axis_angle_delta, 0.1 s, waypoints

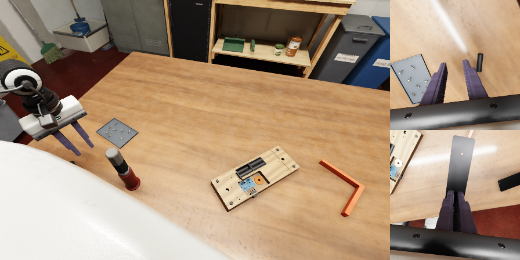R 400 -269 264, 0 0 -100, -13 -99 0, 7. L 245 504 87, 1 -1 -100, -97 26 -1, 32. Base. Head 28 50. Camera 138 36 552, 57 30 -77, 47 -88 0

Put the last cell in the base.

right position: 0.0 0.0 0.1; rotation: -0.36 -0.54 -0.76 0.1; gripper: 0.0
left position: -4.7 4.1 -2.8; rotation: 0.11 0.08 -0.99 3.7
base: 0.0 0.0 0.0
head: -0.4 0.0
